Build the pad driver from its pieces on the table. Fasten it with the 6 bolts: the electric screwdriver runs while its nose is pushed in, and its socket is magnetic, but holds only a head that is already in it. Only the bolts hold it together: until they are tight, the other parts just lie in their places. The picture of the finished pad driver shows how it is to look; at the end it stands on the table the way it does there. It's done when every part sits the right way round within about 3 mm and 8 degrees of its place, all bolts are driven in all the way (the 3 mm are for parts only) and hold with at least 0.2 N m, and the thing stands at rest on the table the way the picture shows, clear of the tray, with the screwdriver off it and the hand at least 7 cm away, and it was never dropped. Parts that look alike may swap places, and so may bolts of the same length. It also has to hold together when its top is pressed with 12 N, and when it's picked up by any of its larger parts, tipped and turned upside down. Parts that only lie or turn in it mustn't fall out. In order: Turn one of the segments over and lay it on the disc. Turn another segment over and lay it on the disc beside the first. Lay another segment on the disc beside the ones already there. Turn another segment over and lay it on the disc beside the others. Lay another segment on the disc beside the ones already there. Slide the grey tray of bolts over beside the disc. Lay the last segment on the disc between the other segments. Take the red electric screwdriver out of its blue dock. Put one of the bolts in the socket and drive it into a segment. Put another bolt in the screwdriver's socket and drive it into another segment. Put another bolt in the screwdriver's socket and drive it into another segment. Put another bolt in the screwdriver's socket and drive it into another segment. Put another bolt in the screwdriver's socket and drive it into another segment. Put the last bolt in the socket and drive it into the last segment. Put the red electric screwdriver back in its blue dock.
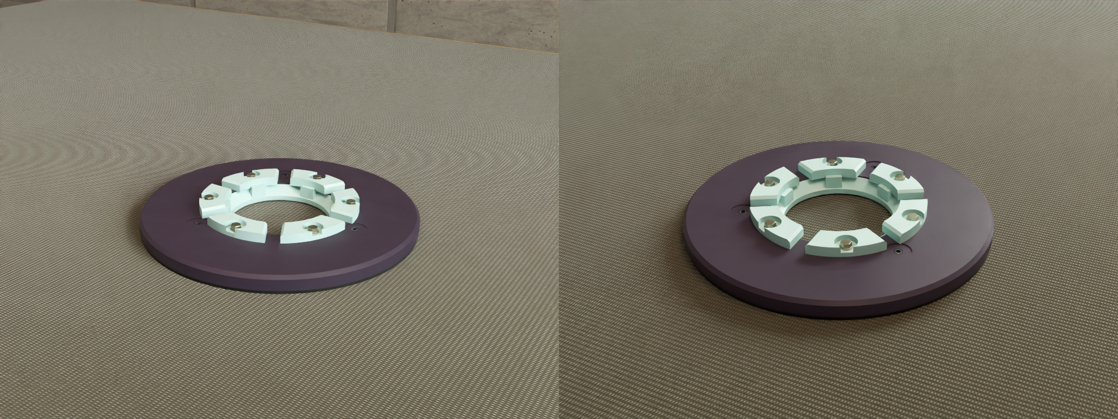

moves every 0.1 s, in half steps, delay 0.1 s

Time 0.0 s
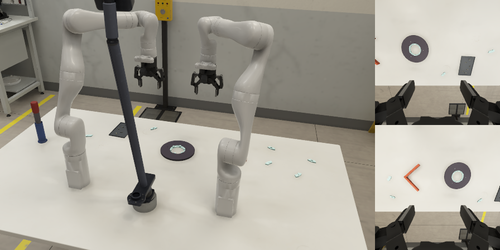C529 R524663610500600500403500524085e560574541 L457663630501600500403501524085e395575583

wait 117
R503502500500500500460
R513510497500504500460
R529522494500510500460
R552538490500516500460
R571552487500520500471
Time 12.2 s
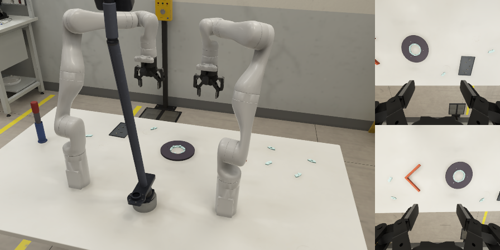C529 R529666609500600500404500528051e561574538 L457663630501600500403501524085e394575583

R582560483500524500500
R584562481500524500500
R587562482500524500500
R585562483501526502500
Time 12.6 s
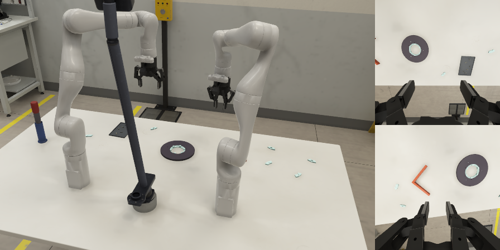C529 R543677607500600500409501542034e563573535 L457663630501600500403501524086e394575583

R584560481501526502500
R583560480502524499500
R585560483502524499500
R585560483500526500500
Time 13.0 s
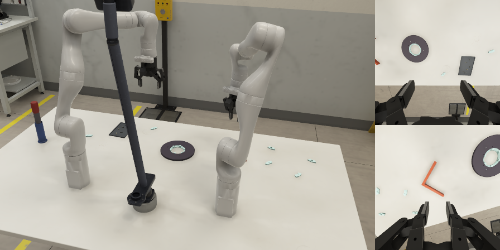C529 R561691603500600500419500558034e568574533 L457663630501600500403501524085e394575583

R585560483500526500500
R581562481500524500500
R581562481502524499500
R583562480502524499500
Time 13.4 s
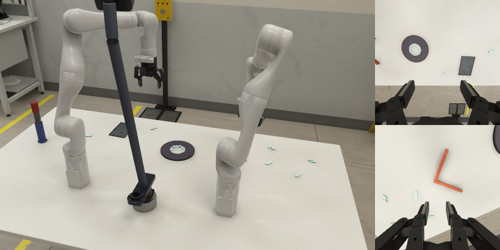C529 R582706599499600500432500574034e579578537 L457663630501600500403501524085e394575583

R584560481500524497500
R585560483499526498500
R578558487500526500500
R569558486502524499500
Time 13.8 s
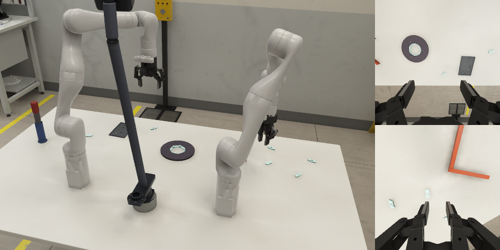C529 R597717596500600499445500584034e586582540 L457663630501600500403501524085e394575583

R546556492502524499500
R530556495502524499500
R516550500502520499500
R507542499499516498500
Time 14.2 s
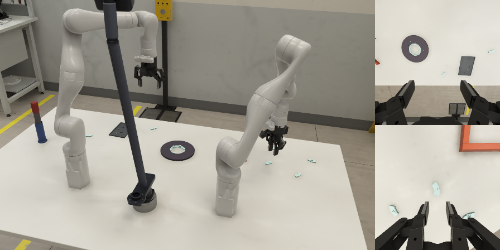C529 R608729594499600500462500592034e595589545 L457663630501600500403501524085e394575583

R501528502499510498500
R500516503502506499500
R500508500502504499500
hold
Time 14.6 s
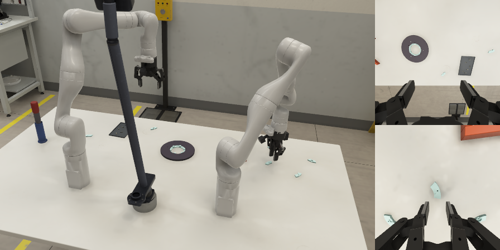C529 R609736594500600500470500595034e597592549 L457663630501600500403501524085e395575583

hold
hold
hold
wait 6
R500508500
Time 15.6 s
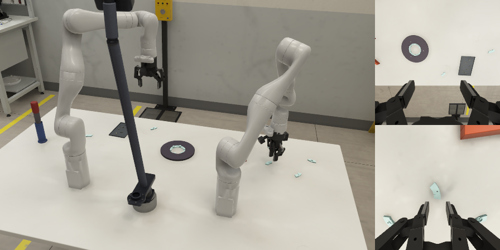C529 R609737594500600500470500596034e597592550 L457663630501600500403501524085e394575583

R500518500
R499524498
R499522498500502500500
R499514498
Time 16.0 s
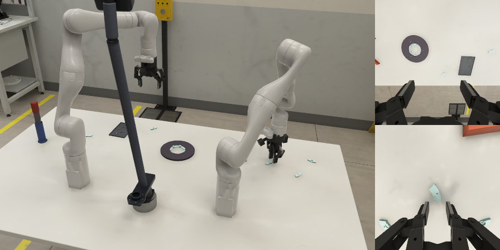C529 R609741594500600500471500596034e599594552 L457663630501600500403501524085e394575583

hold
hold
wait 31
R500500500500500500477
hold
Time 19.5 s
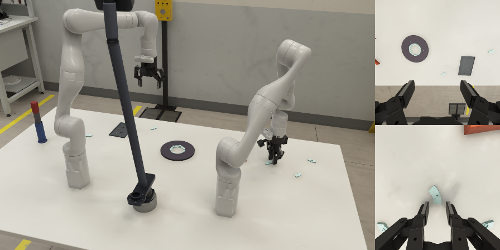C529 R609741593500600500471500596034e599595552 L457663630501600500403501524085e394575583

hold
hold
R500498500500500500495 L500500500500500500460
R500484500501504504500 L503506503498494494460
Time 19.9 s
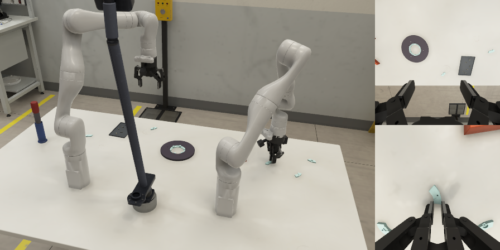C529 R609741593500600500471500596014e599595552 L457663630501600500403501524085e394575583

R497466500502510512495 L505516506497484487460
R493442504504518520500 L510530512493472480460
R481428506505524530500 L517538514488464471467
R500500500500500500500 L500500500500500500500
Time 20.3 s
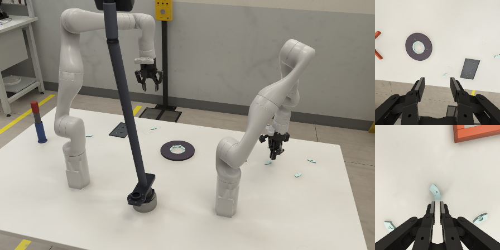C529 R608734594492600502478497598009e601593545 L458667632509600498401509513044e392574583

hold
hold
R508492504502500496505
hold
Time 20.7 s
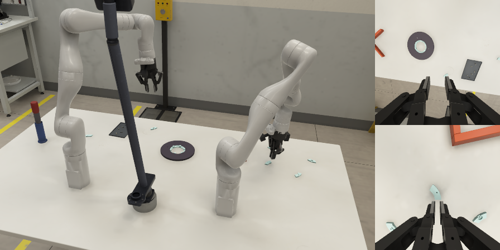C529 R608734594493600502478496598009e601593545 L458667632509600498401509513031e392575583

R500502500500500500500
R500500500500500500497
hold
R500500500
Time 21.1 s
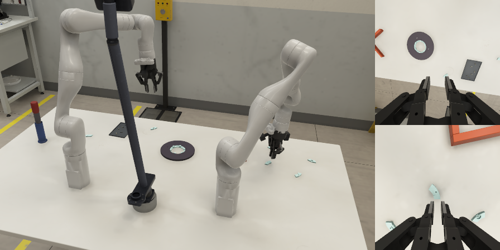C529 R608734594493600502478497598014e601593545 L458667632509600498401509513030e392574583

hold
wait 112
R500500500500500500515
hold
hold
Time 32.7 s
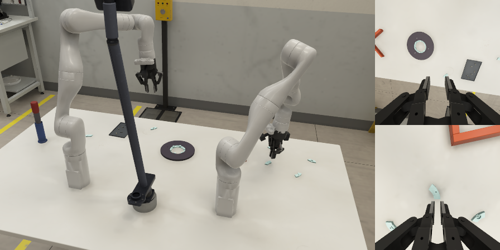C529 R608734594493600502478497597011e601593545 L458667632509600498401509513030e392574583

hold
R500498500
R500488500500498500500
R501474502499496498508
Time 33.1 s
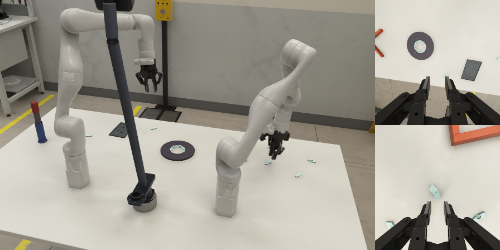C529 R608734593493600502478497597026e601593545 L458667632509600498401509513030e392574583

R501464502499492496500
R497466503499488496500
R497492503500484494500
R498526501500484494500
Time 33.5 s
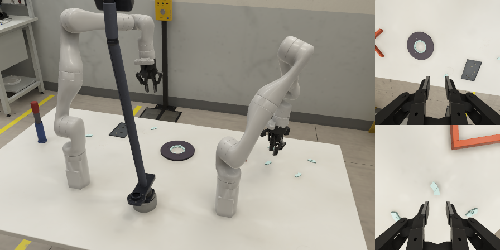C529 R608728594496600501469498595034e596589543 L458667632509600498401509513030e392574583

R500544497498486494500
R502538499499490496500
R500526500500492497500
R500518497
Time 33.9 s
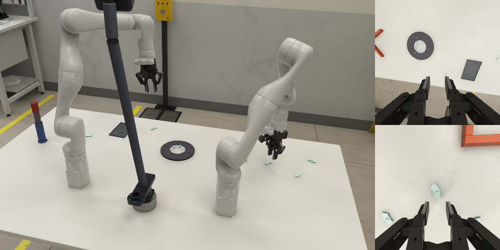C529 R608736594499600500462500592034e599592548 L458667632509600498401509513030e392574583

R500508500500498497500
hold
R500500500
R501498502500500500500
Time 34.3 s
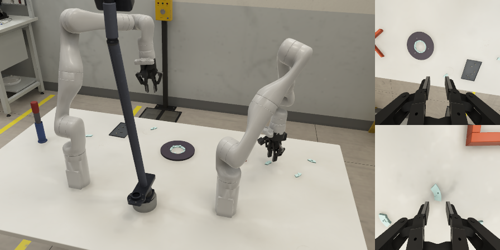C529 R608737594500600500461500592034e598593549 L458667632509600498401509513030e392574583

hold
hold
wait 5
R500502500
R500510500
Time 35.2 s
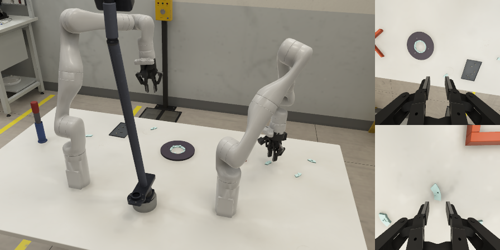C529 R608737594500600500461500592034e598593549 L458667632509600498401509513030e392574583

R497518500
R498522501500502500500
R498520501
hold
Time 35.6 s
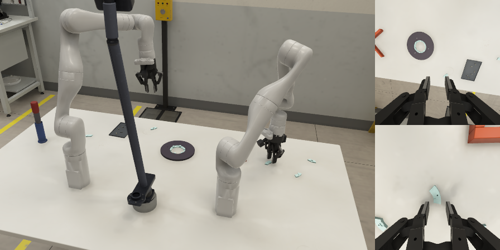C529 R608741594500600500461500592034e599594551 L458667632509600498401509513030e392574583

R500504500
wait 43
R500500500500500500477
hold
hold
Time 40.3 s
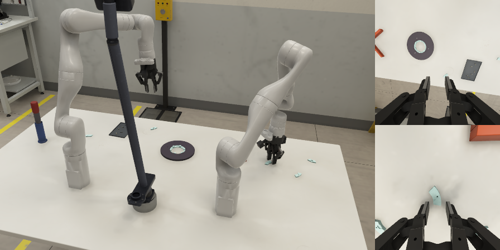C529 R608742594500600500461500592034e600595552 L458667632509600498401509513030e392574583

hold
hold
R500500500500500500494
hold
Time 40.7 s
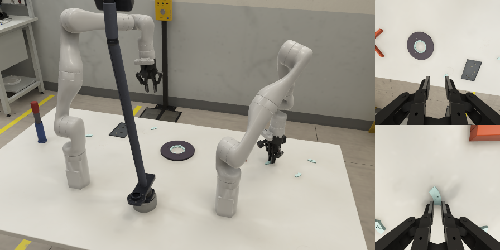C529 R608742594500600500462500592015e600595552 L458667632509600498401509513030e392574583

R498488501501504504500 L501504502499496496500
R498470501502508509500 L505512503497488490500
R495446504504516517500 L509524508491478484500
R488428505505524527500 L515536511488470476500
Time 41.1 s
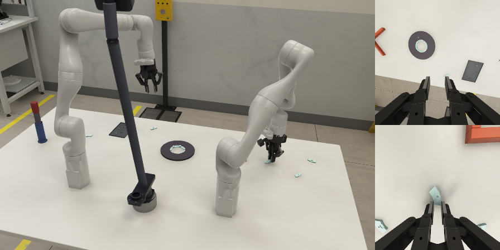C529 R608739594497600501464498593014e601594549 L459668632512599497401513509030e391574583

R471426512503530534500 L516542516483462470500
R449438520503530537500 L520544514480460467500
R428454527501530538500 L520544517477460467500
R414468531498530538500e517512496 L518544519474460467500
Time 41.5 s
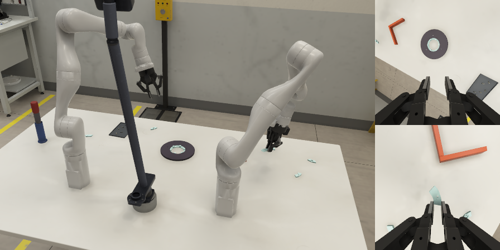C529 R600723597474596507487490599014e605592536 L463677635535593491408533478030e386576588

R402478536497530539500 L515542518471460469500
R397480540495528541500 L516540516469462469500
R399480538492528541500 L519536513469466469500
R396478538492526541500 L519534513466466469500
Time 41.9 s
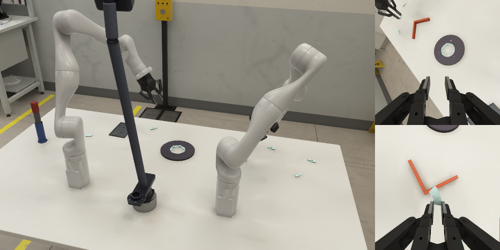C529 R580718604451586512511493599014e609596538 L467686638558580486427543446031e379581599

R396480535492524541500 L523530509461468470500
R396482535490524540500 L522526508460470471500
R398482534488524542500 L525520502460474471500
R397478533486522543500e527542529 L525516502458474472500
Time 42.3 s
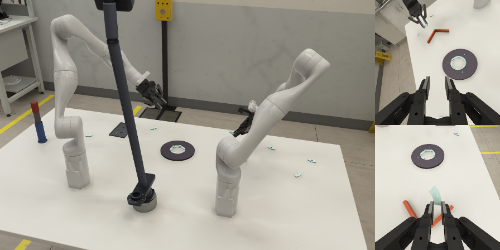C529 R561714611433573516527504596014e613601541 L471691640574565481448538424031e372589611

R401476534485520541500 L530514501455476472500
R400476537482518541500 L531510500455480472500e463580571
R402476539482518541500 L531508497453482472500
R399476536481516542500 L530504498453484472500
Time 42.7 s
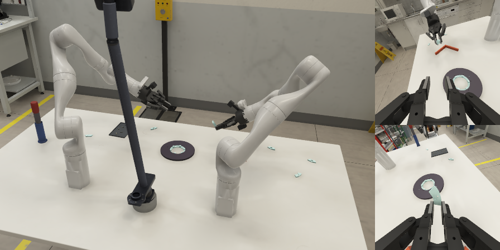C529 R540709619417552520537525590014e618611549 L477694640588542478468519407031e364603626

R398476531481514542500 L530504495452488475500
R400478530481512542500 L532502494452490475500
R404482529479510544500 L530500493457494477500
R410486527478508542500 L523500493463496481500
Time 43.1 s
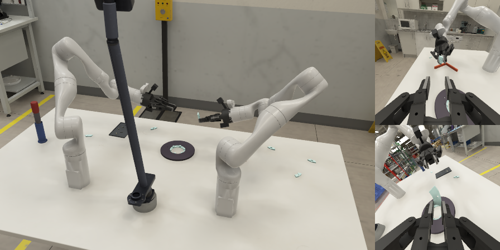C529 R519704626407529522534548581014e624627559 L484695639596517477478490403030e359623639

R423490523481506537500 L517498496474498485500
R436492517485504531500 L512498495484498490500
R455496512488502523500 L507498496490500495500
R471500506492502515500
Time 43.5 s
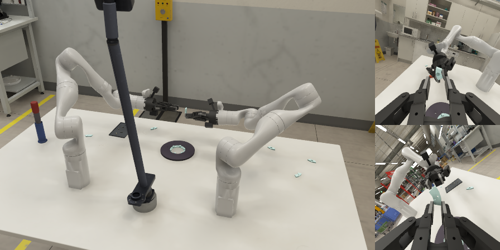C529 R502701631403506524522566572014e626647570 L488695639597502477478473406031e358636645

R486502502495500510500 L500502500
R494502500498500504500
hold
R500500500
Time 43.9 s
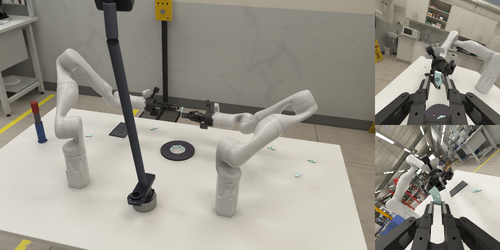C529 R498701632403500524517571569014e626655573 L488695638597501476477471407031e358637645

hold
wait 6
L500500500499500498496
L507500499497498500500
L515502496496496501500
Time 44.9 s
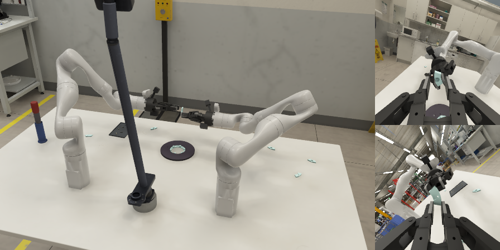C529 R498701632403500524517571569014e626655573 L488695638597500476477471407027e358638645

L521500490
L519500492497498500500
L515498496
L510500499
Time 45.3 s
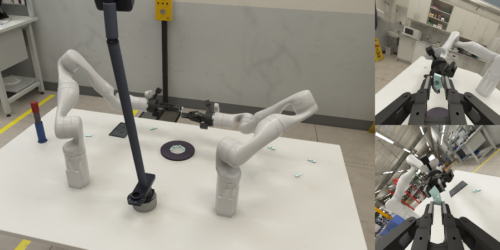C529 R498701632403500524517571569014e626655573 L492694637598500478479469407027e360639646

L506500500
hold
hold
hold
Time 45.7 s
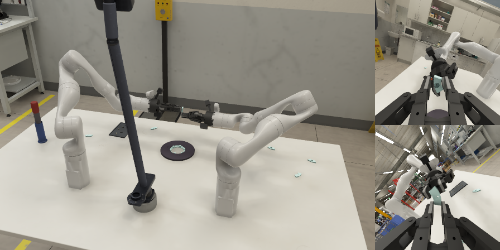C529 R498701632403500524517571569014e626655573 L493695637598500478479469407027e361639647

L500500500
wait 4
L502500499500502500500
L503500500500504500500
hold
hold
hold
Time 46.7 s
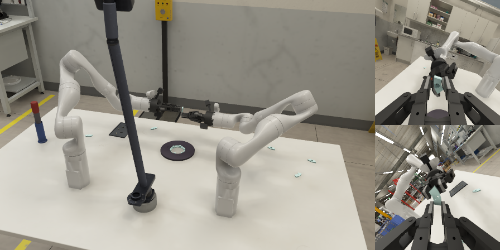C529 R498701632403500524517571569014e626655573 L494695637597500476478469408027e362639647

L500500500
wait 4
L500500500500500500485
hold
hold
L500500500500500500493
hold
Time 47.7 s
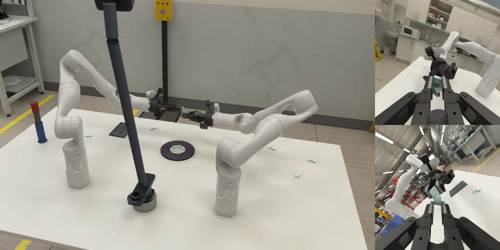C529 R498701632403500524517571569014e626655573 L494695637597500476478469408016e362639647

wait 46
R500500500500500500514
R500500500500500500511
hold
hold
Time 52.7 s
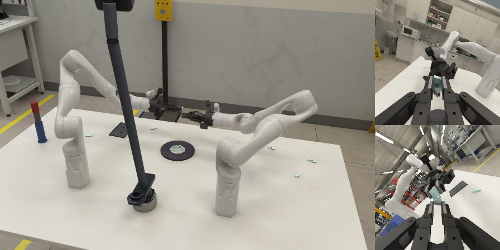C529 R498701632403500524517571569020e626655573 L494695637597500476478469408015e362639647

R509500498
R523502493
R549504487497500500508 L497498500
R573506475493500498500 L493494501
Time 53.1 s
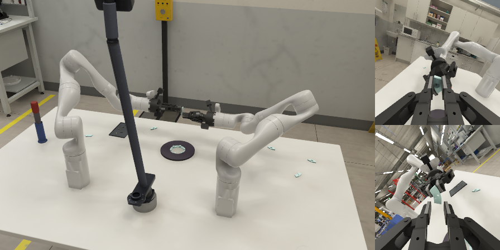C529 R502701631403500524517571569026e628653570 L494695637597500476478469408015e362639647

R592508467485500492500 L485490504
R594514457470500483500 L479490502500500503500
R595518451461502478500 L477500498499500511500
R596518450457506477500 L487518490499500527500
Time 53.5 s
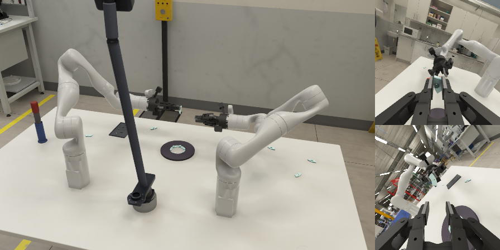C529 R518703624403509524522577559034e630641560 L491693637597501477478468408015e360636645

R598518451457508477500 L494536484499500543500
R597520447457508477500 L498546479500498550500
R598522446457510477500 L496554477500496552500
R599520447458512475500 L496558477500494552500
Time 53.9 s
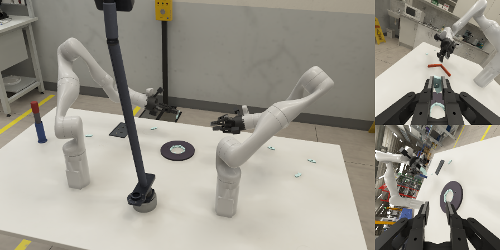C529 R539708614408532524538587531034e624618549 L489700634594526477488463408015e366619638

R599518447459514477500 L496554480500494550500
R599520447461518475500 L497550481502494546500
R597522447461520475500 L500546484502494543500
R598522449462520474500 L500542484502494540500
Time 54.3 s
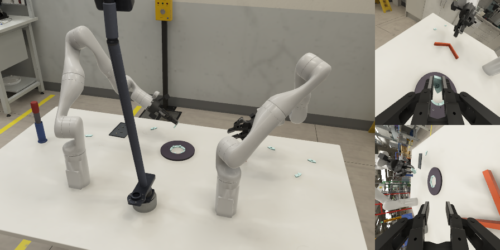C529 R560712602418553521555584500034e615603543 L488711630580556480505461408015e382603627

R599522450462522474500 L498536488503494537500
R602522450464524473500 L499532490503494531500
R602522450467526473500 L501528492503494529500
R602520450468528472500 L498526491503494529500
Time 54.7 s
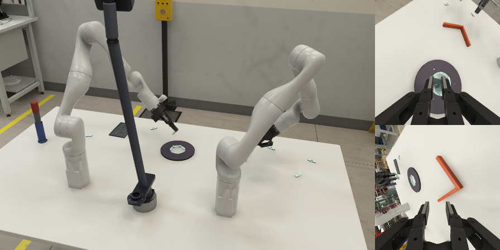C529 R581717591433572517566569469034e607595540 L488720627564575484519465408015e400594617

R601520452470530471500 L498524494503494529500
R599518453471530472500 L498524494502494527500
R599516450474530472500 L499524496504494526500
R598516449475532471500 L498522494505492527500
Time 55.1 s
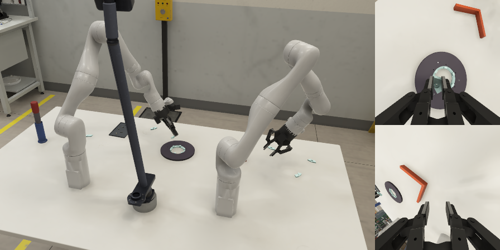C529 R602721580451586513566546441034e601591540 L488725626548587488529471409015e415591607

R595518451477534470500 L499522496505492527500
R587524458479534468500 L497522497506494529500
R574530466481534469500 L497524497505494530500
R552540477484534469500 L496524495505492530500
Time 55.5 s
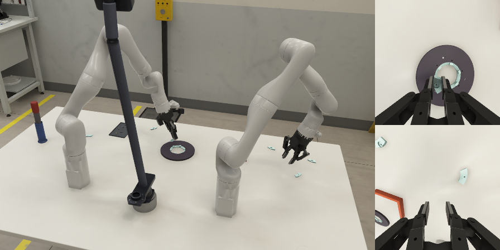C529 R622725570472596507556522420034e597589541 L487730625531595493539480410015e430591596

R531544484487532469500 L496526495506492532500
R516542491490528472500 L497524497506492532500
R507534496492522478500 L499520498506494529500
R502524499496514485500 L497516500504494520500
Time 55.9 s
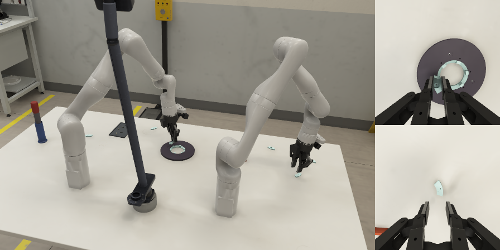C529 R630734566495600502536504407034e592589550 L487734625508600498548495412015e448598583

R500514500498508491500 L499510498505496512500
hold
R498502504499500498500 L500502500
hold
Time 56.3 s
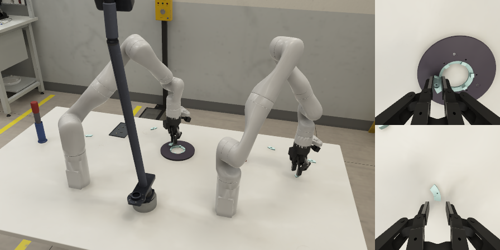C529 R631737566500600501531501405034e591590552 L487736625501600501550501413015e452600580

hold
hold
R500500500
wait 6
L500502500
L501508502
